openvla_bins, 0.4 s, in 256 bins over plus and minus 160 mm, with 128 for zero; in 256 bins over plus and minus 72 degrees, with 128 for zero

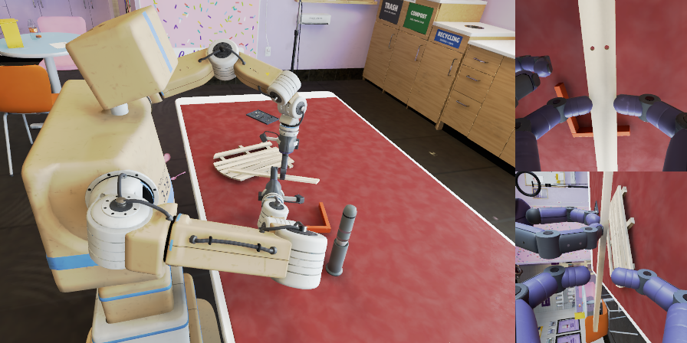R 47 30 1072, 4 -36 93, -7 93 36, 18, tips 0 -18 130, 0 17 131. L 81 18 1113, -9 91 40, 11 -39 91, 18, tips 0 19 130, 0 -15 131. Base. Camera 758, 6 -83 -56

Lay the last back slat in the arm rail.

130 132 119 124 129 129 36 128 128 128 128 128 128 125 126 133 128 133 130 7 128 128 128 128 128 128 128 128 128
